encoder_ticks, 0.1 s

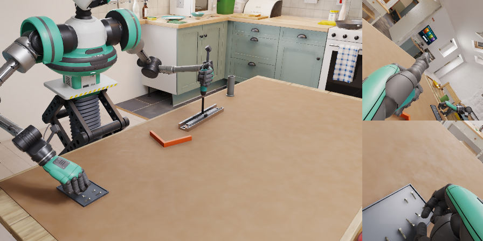R joints 19 61 -16 85 86 -51 -30, 517 -397 23, 0 12 -99, 90 43 5, 1, tips 17 35 106, 18 59 108, 6 44 74, -10 41 66, -21 39 60. L joints -5 37 26 100 129 -74 11, 412 296 230, -14 -99 3, -99 14 -2, 0, tips 65 -96 79, 22 -47 83, 5 -45 82, -11 -39 79, -29 -52 78. Torso joints 236. Base. Camera 1334 -843 658, -60 69 -41, 75 66 1
2259,2743,1868,3020,3032,1469,1711,1,17,35,106,18,59,108,6,44,74,-10,41,66,-21,39,60,1986,2473,2339,3188,3518,1201,2172,0,65,-96,79,22,-47,83,5,-45,82,-11,-39,79,-29,-52,78,236,0,0,2048

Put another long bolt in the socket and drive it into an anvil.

2260,2743,1867,3021,3031,1468,1713,1,17,35,106,18,59,108,6,44,74,-10,41,65,-21,39,59,1987,2471,2336,3179,3519,1197,2168,0,64,-96,80,22,-47,79,5,-45,79,-11,-40,76,-29,-51,78,235,0,0,2048
